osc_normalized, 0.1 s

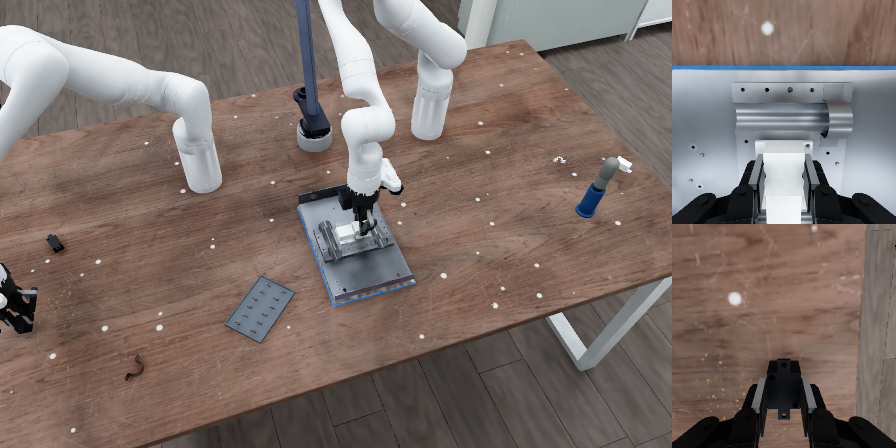R 386 -775 66, 0 0 -100, -8 -100 0, 26. L 375 1 63, 0 0 -100, 100 -1 0, 29. Camera 1131 -337 1096, -58 21 -78, 32 95 1

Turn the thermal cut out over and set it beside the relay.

[0.000, 0.000, 0.000, 0.000, 0.000, 0.000, 0.97, 0.001, -0.004, -0.005, 0.000, 0.000, 0.000, 1.00]
